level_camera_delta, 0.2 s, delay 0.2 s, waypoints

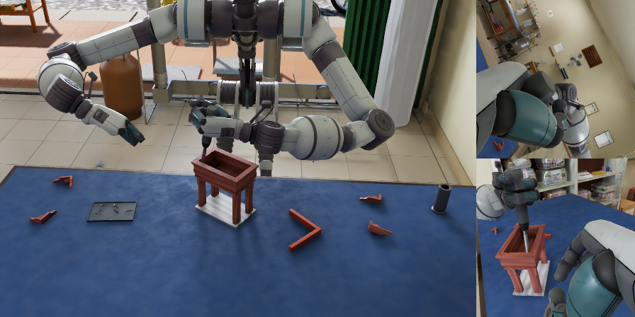R -313 792 1310, 49 79 36, 67 -8 -74, 2, tips 24 42 133, 27 75 135, 9 54 93. L -136 681 1323, -68 -21 70, 72 1 70, 0, tips 48 -77 128, 30 -51 81, 8 -50 81. Base. Camera 1803, 0 55 83, 100 0 0

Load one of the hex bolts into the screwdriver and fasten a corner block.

R500500500501500500501t500501500i500499500m500500499 L501501499499500499500t499497498i500493491m499494491 B500500500
